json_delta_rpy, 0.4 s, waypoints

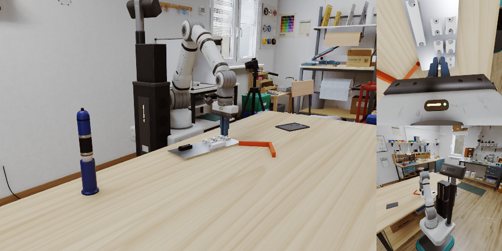R -151 -443 804, 0 0 -100, 20 98 0, 6. Base. Camera -1168 -1084 1147, 75 62 -25, 64 -77 0

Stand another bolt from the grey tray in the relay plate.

{"arm": {"position": {"x": 1.4, "y": -0.4, "z": -1.7}, "rotation": {"roll": 0.2, "pitch": 0.1, "yaw": 0.0}, "grip": 0.00}, "base": {"forward": -0.1, "left": 0.0, "turn_left": 0.0}}
